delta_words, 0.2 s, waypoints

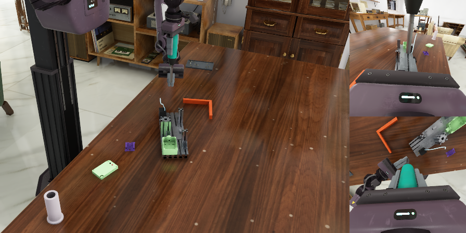R 16 578 1383, 0 100 -1, -43 -1 -90, 36. L 15 731 1391, 0 12 -99, -100 0 0, 2. Base. Camera 873, 2 54 84, 100 -4 0

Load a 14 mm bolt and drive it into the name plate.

R down 1 away 1 tipaway 0 close 10 L right 2 up 1 tipaway 0 close 2 B500500500
